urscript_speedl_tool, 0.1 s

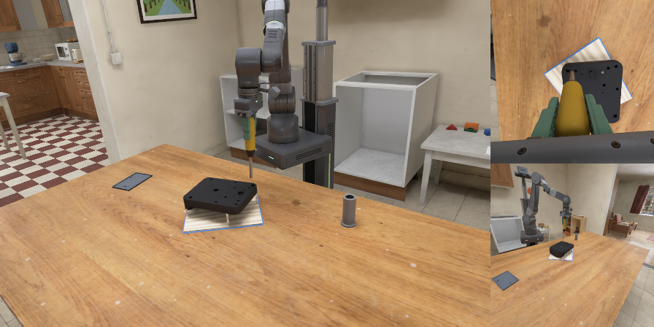R -12 349 1038, -5 100 6, -42 3 -91, 33. Base. Camera 630, -3 40 92, 100 8 0

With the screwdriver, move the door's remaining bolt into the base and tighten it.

speedl(in_tool([0.013, 0.040, 0.001, 0.05, -0.08, -0.13]), a=5)
rq_move(201)
set_base([0.000, 0.000, 0.00])
